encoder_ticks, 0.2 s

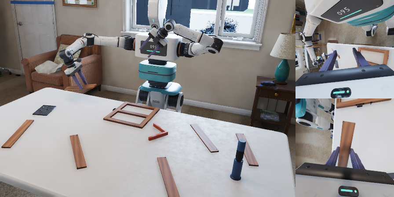R joints 103 62 -116 70 -59 94 -78, 434 -416 125, -28 31 -91, 94 -7 -32, 44. L joints 111 45 -74 118 -45 69 -95, 292 0 391, -15 -67 -73, -15 75 -65, 66. Torso joints 320. Base. Camera 1937 678 767, -86 -34 -37, -38 92 3
3223,2748,729,2841,1373,3121,1157,44,3312,2557,1206,3389,1540,2833,967,66,320,0,0,2048

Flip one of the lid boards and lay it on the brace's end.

3208,2709,752,2811,1473,3159,1259,31,3155,2640,1211,3462,1497,2661,859,66,321,0,0,2048
